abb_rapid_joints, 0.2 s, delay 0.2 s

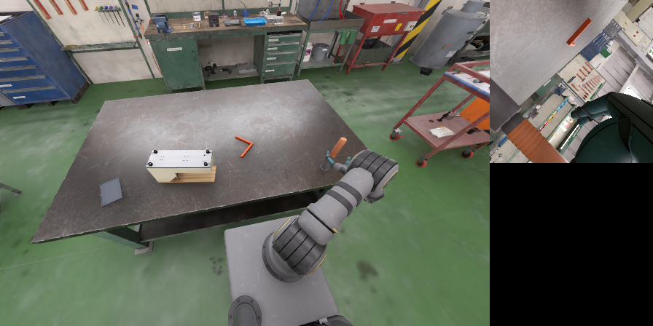R joints 60 62 -15 90 106 91 123, 409 -399 922, 89 -46 -6, 46 89 -2, 81, tips 13 -10 103, 18 88 105, 4 90 105. Torso joints 579. Base. Camera 11 143 1542, 58 -12 -80, -20 -98 0
MoveAbsJ [59.9,61.8,-14.8,89.5,106.3,91.3,122.8], vmax, fine, tool0;
g_MoveTo 80.6;
Set_thumb [13.0,-10.4,103.2];
Set_index [17.8,88.2,104.6];
Set_middle [3.7,89.8,105.4];
Set_torso [578.7];
Set_base [0.0,0.0,0.0];

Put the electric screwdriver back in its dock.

MoveAbsJ [59.9,61.1,-16.0,91.9,105.7,93.1,121.5], vmax, fine, tool0;
Set_thumb [12.9,-10.1,103.6];
Set_index [17.8,89.1,104.5];
Set_middle [3.9,90.1,105.0];
Set_base [0.0,0.1,0.0];
